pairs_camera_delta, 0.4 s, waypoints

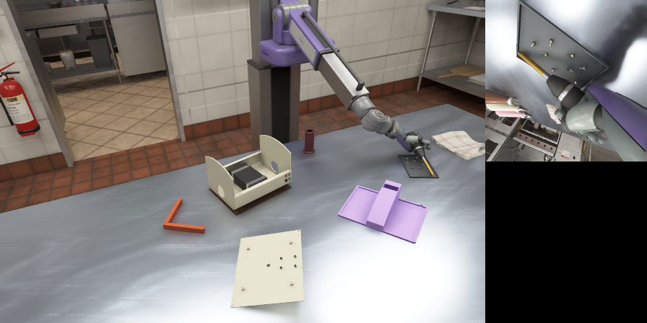R 705 -79 1239, 95 -10 -29, 26 76 60, 0, tips 36 65 102, 19 32 77, 6 29 74, -8 26 68, -21 28 64. Base. Camera 711, -6 -84 -53

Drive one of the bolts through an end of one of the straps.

position x=-2 y=-9 z=+6 rotation rx=+0.2 ry=-0.1 rz=+0.2 thumb thumb_x=-3 thumb_y=+8 thumb_z=-5 index index_x=+0 index_y=-2 index_z=-24 middle middle_x=+0 middle_y=-1 middle_z=-2 ring ring_x=-1 ring_y=+2 ring_z=-13 little little_x=+4 little_y=+2 little_z=-5 | base forward=+0 left=+0 turn_left=+0.0
